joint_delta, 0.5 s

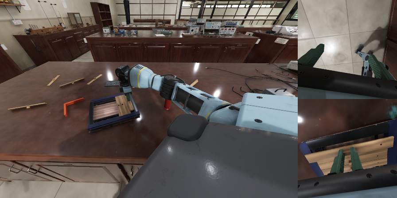R joints 101 34 -65 50 -111 92 -50, 655 -378 65, 0 0 -100, -89 46 0, 17. L joints 56 132 -55 130 110 -53 24, 245 525 158, 0 0 -100, 34 -94 0, 110. Torso joints 383. Base. Head -49 41. Camera 179 -63 534, 50 -57 -65, -75 -66 0

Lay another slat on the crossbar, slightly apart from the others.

R495498500496501494495484
